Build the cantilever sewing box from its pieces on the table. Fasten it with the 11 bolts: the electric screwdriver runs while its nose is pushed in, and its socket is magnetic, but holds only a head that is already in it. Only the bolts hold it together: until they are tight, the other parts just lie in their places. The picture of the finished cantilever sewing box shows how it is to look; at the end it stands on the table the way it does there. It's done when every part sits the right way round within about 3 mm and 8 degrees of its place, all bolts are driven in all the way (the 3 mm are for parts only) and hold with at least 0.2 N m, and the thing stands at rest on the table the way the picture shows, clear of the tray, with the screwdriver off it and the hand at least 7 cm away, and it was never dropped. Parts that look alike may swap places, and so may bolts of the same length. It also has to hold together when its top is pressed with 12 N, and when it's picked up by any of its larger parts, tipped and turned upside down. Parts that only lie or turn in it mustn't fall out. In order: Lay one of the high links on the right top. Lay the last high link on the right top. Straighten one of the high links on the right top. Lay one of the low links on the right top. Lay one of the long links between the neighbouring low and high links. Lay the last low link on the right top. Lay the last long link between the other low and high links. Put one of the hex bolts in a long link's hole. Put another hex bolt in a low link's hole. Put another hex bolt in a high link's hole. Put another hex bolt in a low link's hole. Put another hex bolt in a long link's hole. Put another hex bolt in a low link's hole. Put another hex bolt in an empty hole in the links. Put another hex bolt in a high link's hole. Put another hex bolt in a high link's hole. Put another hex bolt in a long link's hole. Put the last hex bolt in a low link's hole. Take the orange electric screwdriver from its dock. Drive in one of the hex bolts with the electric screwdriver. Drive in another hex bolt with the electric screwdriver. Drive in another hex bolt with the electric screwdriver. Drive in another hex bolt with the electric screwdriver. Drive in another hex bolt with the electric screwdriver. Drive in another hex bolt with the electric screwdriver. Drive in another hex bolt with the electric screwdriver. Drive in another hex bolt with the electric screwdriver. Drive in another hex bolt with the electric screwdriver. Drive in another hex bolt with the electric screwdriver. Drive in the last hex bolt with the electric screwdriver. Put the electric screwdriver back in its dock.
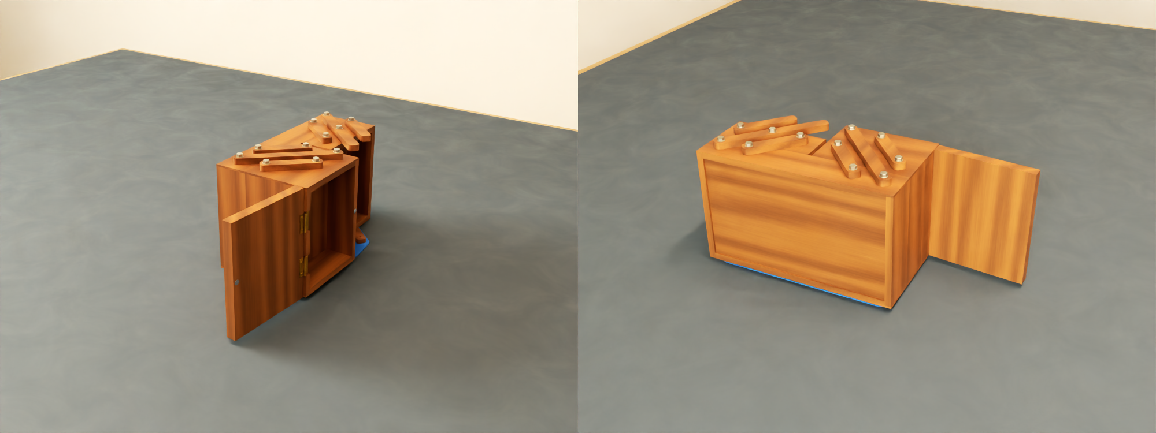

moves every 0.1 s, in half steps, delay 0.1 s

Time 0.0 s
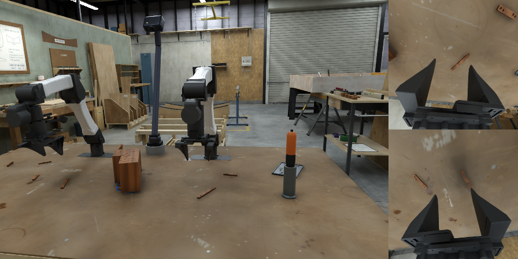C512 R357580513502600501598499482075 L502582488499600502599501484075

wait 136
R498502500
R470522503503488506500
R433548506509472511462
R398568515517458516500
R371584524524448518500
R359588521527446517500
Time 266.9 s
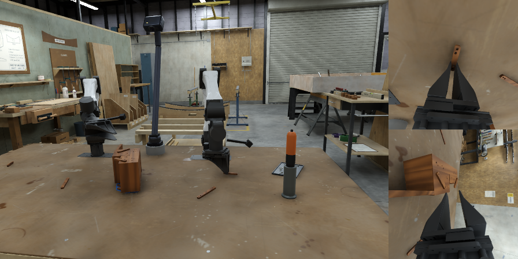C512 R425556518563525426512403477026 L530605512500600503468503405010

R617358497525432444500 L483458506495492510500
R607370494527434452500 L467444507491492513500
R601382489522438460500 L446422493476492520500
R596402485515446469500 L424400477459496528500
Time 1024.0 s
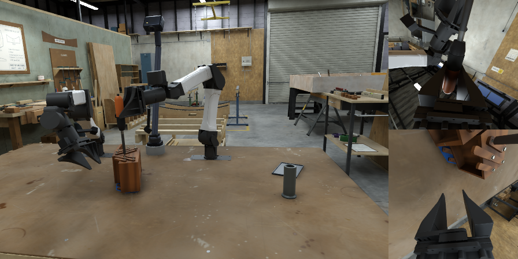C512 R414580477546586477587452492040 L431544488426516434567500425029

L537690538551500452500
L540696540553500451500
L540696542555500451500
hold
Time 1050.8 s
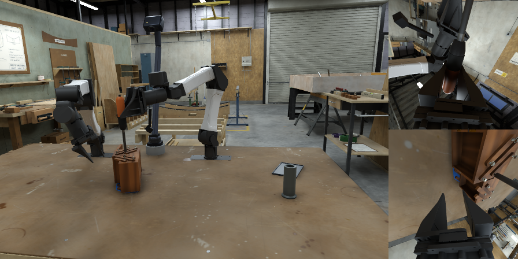C512 R412579491544589484587463534040 L430546496423518439563502422029

hold
L542686540
hold
hold
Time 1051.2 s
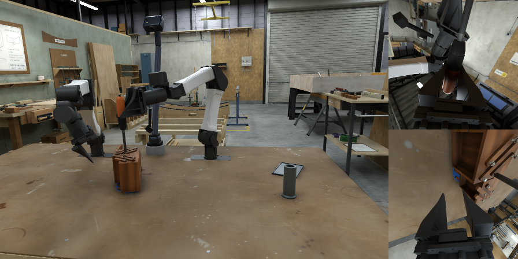C512 R412579491544589484587463534040 L430546496423518439563502422029

L542686542
hold
L542686542
hold
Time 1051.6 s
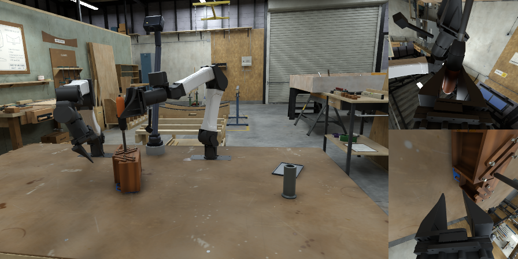C512 R412579491544589484587463534040 L430546496423518439563502422029

hold
hold
L542686542
hold
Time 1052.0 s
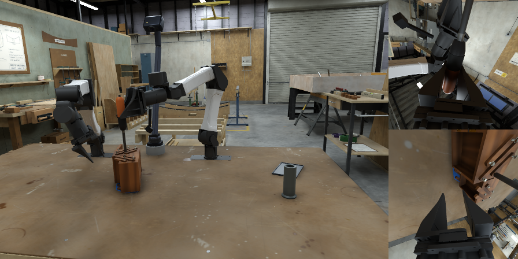C512 R412579491544589484587463534040 L430546496423518439563502422029

hold
L542688542
hold
L542688542551500449500
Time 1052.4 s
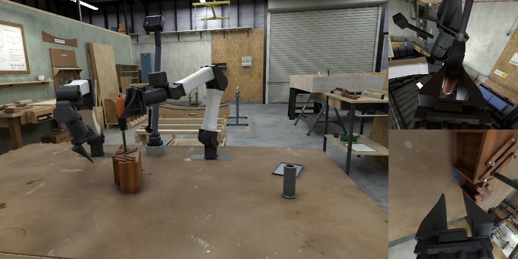C512 R412579491544589484587463534040 L430546496423518439563502422029

hold
hold
hold
hold
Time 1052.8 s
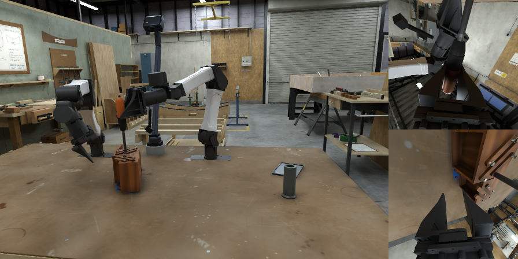C512 R412579491544589484587463534040 L430547496423519439563502422029

hold
hold
hold
hold
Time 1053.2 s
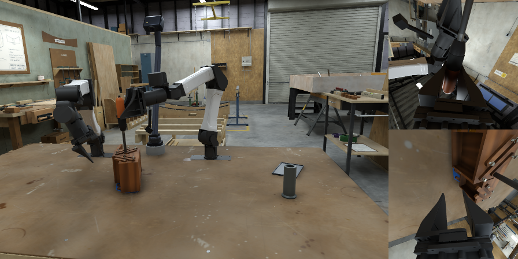C512 R412579491544589484587463534040 L430547496423519439563502422029

hold
hold
hold
hold
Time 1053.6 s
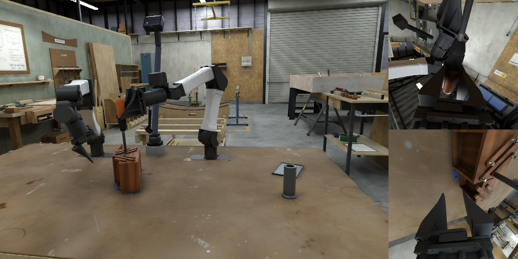C512 R412579491544589484587463534040 L430547496423519439563502422029

L542684542
hold
L537664538544502456500
L518606520529502473500
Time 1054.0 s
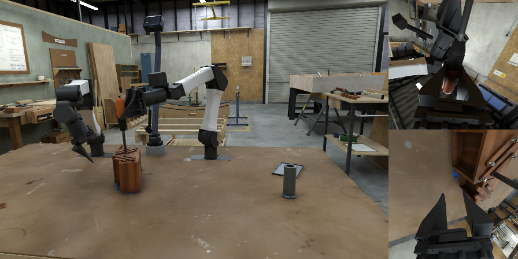C512 R412579491544589484587463534040 L430547495423519438563502422029

L501546506513502489500
L494498499500502502500
L490466495493502511500
L488464495491502511500
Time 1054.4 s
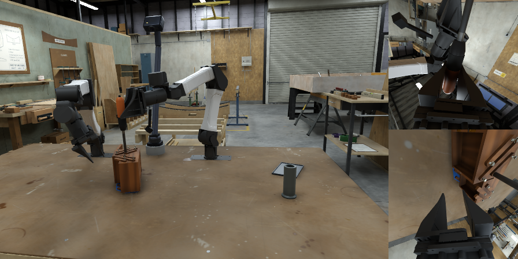C512 R412579491544589484587463534040 L430545496423517438563504423029

hold
hold
hold
hold
hold
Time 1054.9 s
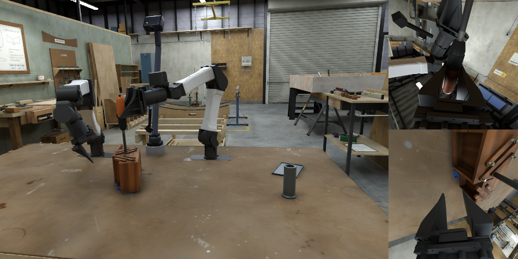C512 R412579491544589484587463534040 L430545496423516438563504422029

hold
L492456495489502513500
L498416498484500523500
L504386502477500528500
L506376505473500528500
L508370505471500527500
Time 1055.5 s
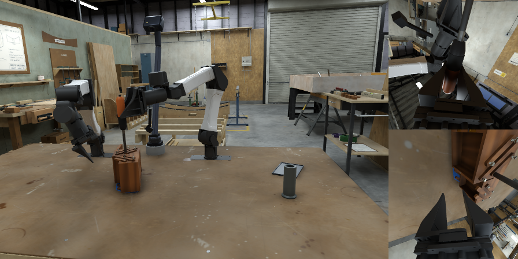C512 R412579491544589484587463534040 L430544495423516438563504423029

L507368507473500530500
L505378507477500530500
L502406502482500522500
L498434500485500515500
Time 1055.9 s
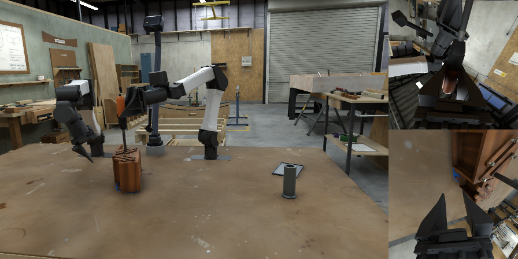C512 R412579491544589484587463534040 L431541496423513438563504423029

L494454495
L493458493489500511500
L495456493
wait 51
L494452495
L500430500487500513500
L505412509487500515500
L512420523487504511500
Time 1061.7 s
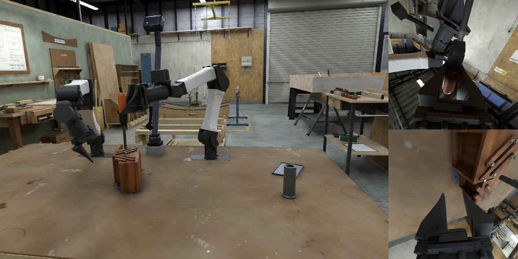C512 R412579491544589484587463534040 L431541496423513438563504423029

L519428538487506509500
L525424551485508511500
L529420559481510514500
L527428553478508516500
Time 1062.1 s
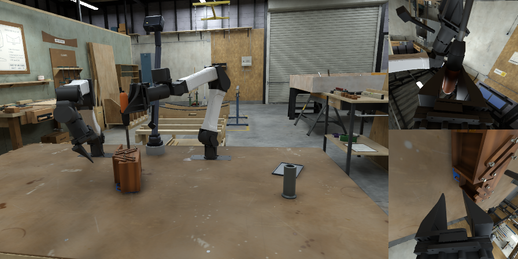C512 R412579491544589484587463534040 L434539500422514439562504422029

L522444542478508516500
L516464528
L506476517
L497486506489504507500
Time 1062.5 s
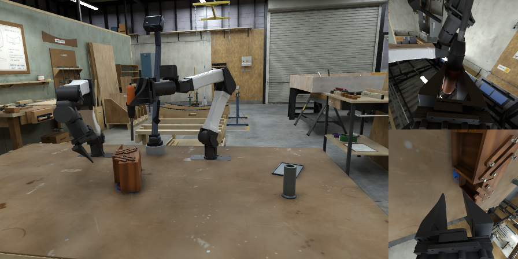C512 R412579491544589484587463534040 L438537506420511440560503420029

L490488501489504507500
L488480497489504509500
L486474497
L486474495
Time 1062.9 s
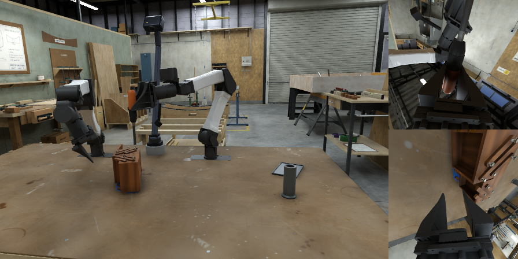C512 R412579491544589484587463534040 L438540506421513441560503420029

hold
L488466495487502511500
hold
hold
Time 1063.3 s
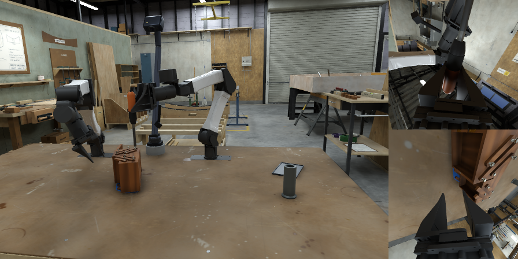C512 R412579491544589484587463534040 L438542506421514441560503420029

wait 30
L491458493
L493458487485500509500
L493458485485498507500
L493464487487498507500
L489466491491500509500
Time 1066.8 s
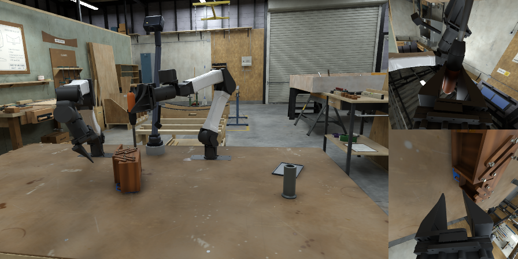C512 R412579491544589484587463534040 L438542505421515441560502420029

L488470495495502510500
L486474499499502512500
L486480501503502510500
L488484499499502508500
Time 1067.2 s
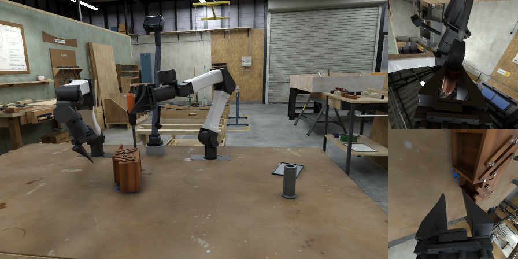C512 R412579491544589484587463534040 L437543506421516441560502420029

L495484489492498501500
L499484484488496499500
L499484484488496497500
L497484488492498501500
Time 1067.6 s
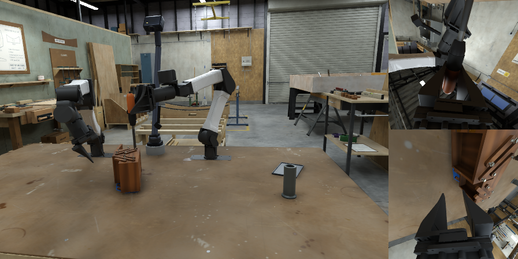C512 R412579491544589484587463534040 L437543505421516441560502420029

L490484497499502506500
L486484503505504511500
hold
L488484499501502508500
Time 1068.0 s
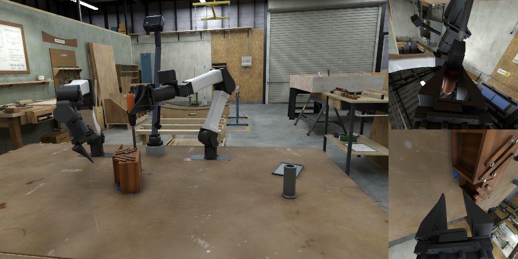C512 R412579491544589484587463534040 L437543505421516441560502420029

L495486489494498501500
L499486486488496497500
L499486484
L497486488492498499500
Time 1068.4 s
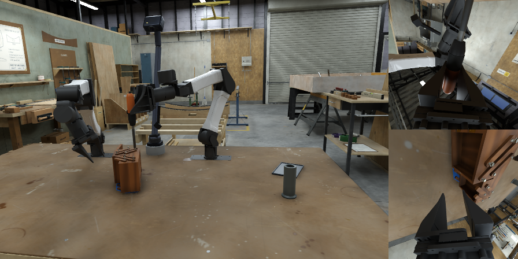C512 R412579491544589484587463534040 L437543505421516441560501420029

L490486497501502506500
L488488503505504509500
L486488505507504511500
L490488501503502506500
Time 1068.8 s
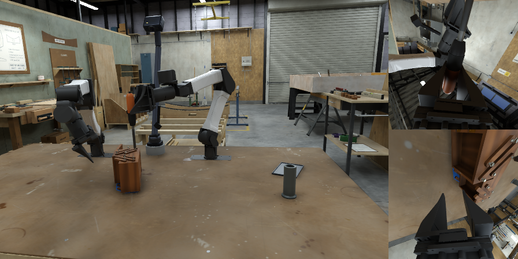C512 R412579491544589484587463534040 L437543505421516441560502420029

L497488492494498501500
L501490486490496497500
hold
L497490490492498499500
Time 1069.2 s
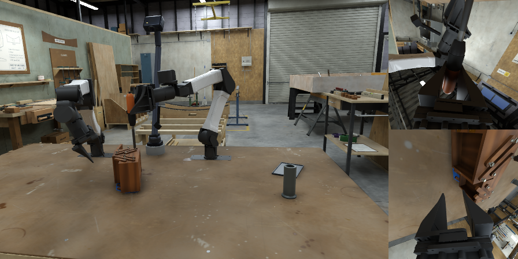C512 R412579491544589484587463534040 L437543505421516441560501420029

L490490499501502506500
L486490503505504509500
L488490503
L488490501503502508500
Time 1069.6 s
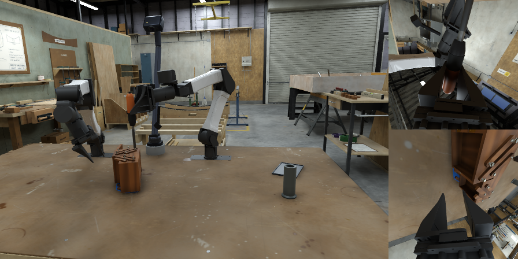C512 R412579491544589484587463534040 L437543505421516441560502420029

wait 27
L492482499501502508500
L498452500491500513500
L502424500484500521500
L502420502482500520500
L502418502
hold
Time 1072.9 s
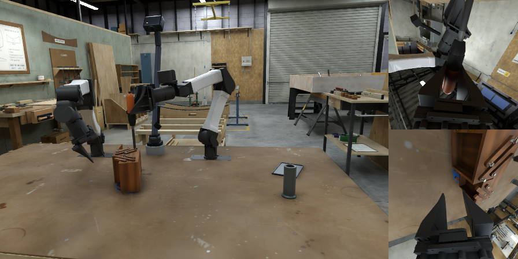C512 R412579491544589484587463534040 L437543505421515441560503420029

hold
hold
hold
hold
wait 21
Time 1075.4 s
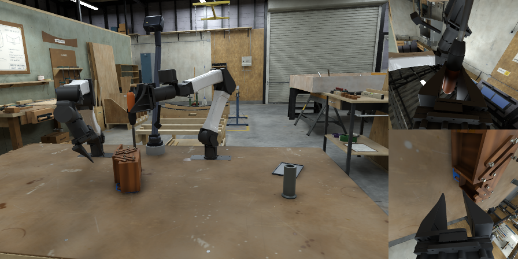C512 R412579491544589484587463534040 L437542505421514441560502420029

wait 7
L498438498485500515500
L499458494487498509500
L499472492491498505500
L497478492494498503500
L495480493495500506500
L490480495499500508500
L488478497501502510500
L486480501503502512500
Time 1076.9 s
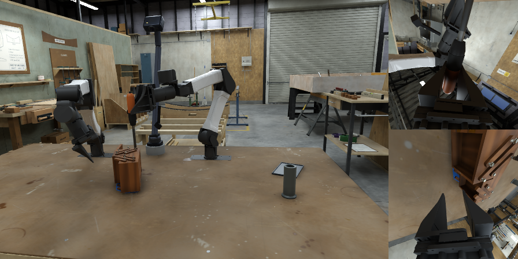C512 R412579491544589484587463534040 L437543505421516441560502420029

L488484497501502508500
L495484489494498503500
L499484484488496499500
L501484484
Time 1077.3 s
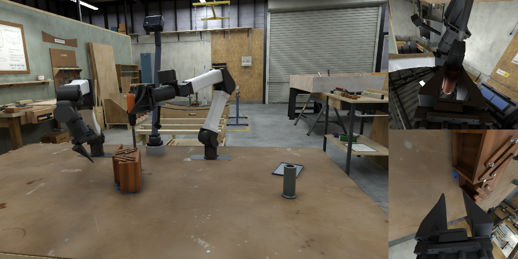C512 R412579491544589484587463534040 L437543505421516441560503420029

L497484488492498501500
L490484497499502506500
L486484503505504511500
hold
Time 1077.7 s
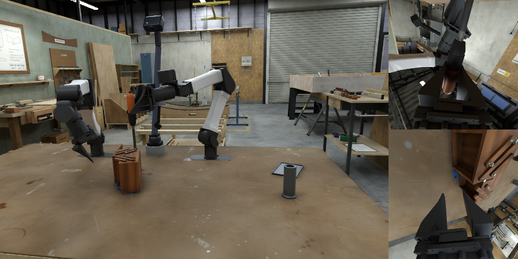C512 R412579491544589484587463534040 L437543505421516441560502420029

L488484499501502508500
L495486489494498501500
L499486486490496499500
L499486484488496497500
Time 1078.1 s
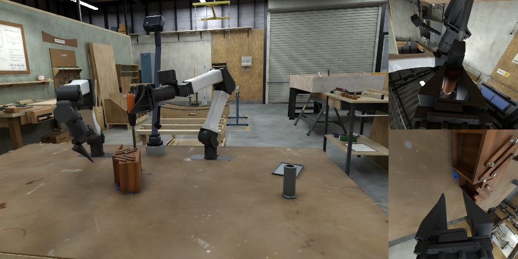C512 R412579491544589484587463534040 L437543505421516441560502420029

L497488488492498501500
L490488497499502506500
L488490503505502511500
L488490503507504511500
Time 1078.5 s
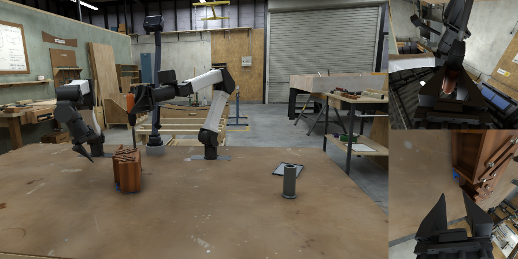C512 R412579491544589484587464534040 L437543505421516441560502420029

L490490499503502508500
L497492490494498501500
L499492486490496497500
hold
